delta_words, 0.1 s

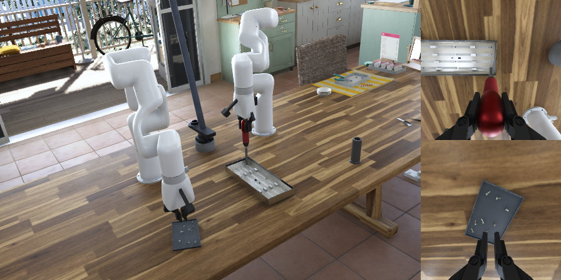R -172 831 1073, 3 100 2, -87 3 -49, 11. L 88 709 1492, -1 100 0, -50 -1 86, 35. Camera 920, -4 46 89, 100 8 0

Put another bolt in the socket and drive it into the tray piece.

R left 3 down 2 near 13 tipaway 1 ccw 13 tipleft 6 L right 1 away 1 tipaway 0 close 35
